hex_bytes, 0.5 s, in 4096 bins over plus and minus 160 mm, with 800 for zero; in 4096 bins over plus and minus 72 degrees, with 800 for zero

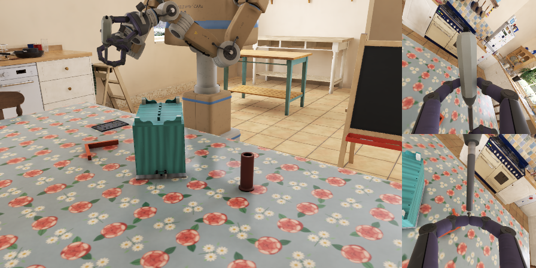R -360 162 1258, -37 62 -69, -89 -45 7, 0, tips 0 -7 130, 0 6 130. L -310 53 1147, -81 30 -49, -54 -72 44, 23, tips 0 20 145, 0 -20 146. Base. Camera 494, 0 33 94, 100 1 0

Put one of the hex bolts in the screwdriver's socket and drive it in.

800800800800800800FFF8008008008008008007BA8037FE800800800F0380080080080080B7F3800800800
